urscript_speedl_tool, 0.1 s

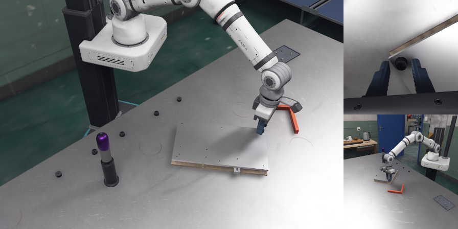R 316 839 781, 0 100 0, -53 0 -85, 32. Base. Camera 1651, 0 71 71, 100 0 0

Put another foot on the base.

speedl(in_tool([-0.100, -0.001, -0.102, 0.03, -0.28, -0.17]), a=5)
rq_move(180)
set_base([0.000, 0.000, 0.00])
